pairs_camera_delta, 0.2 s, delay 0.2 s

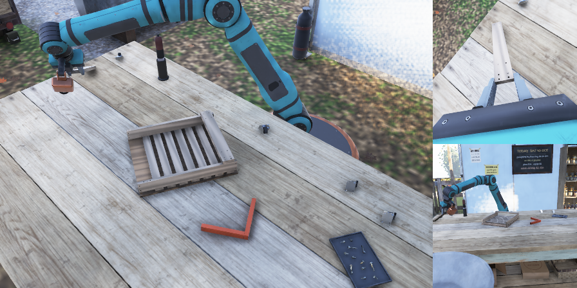R -532 -274 1430, -3 30 95, 99 -9 6, 37. Base. Camera 889, -1 -73 -68

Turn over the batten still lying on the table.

position x=+3 y=+77 z=+32 rotation rx=-17.0 ry=+1.4 rz=-1.1 grip=-5 | base forward=+0 left=+0 turn_left=+0.0
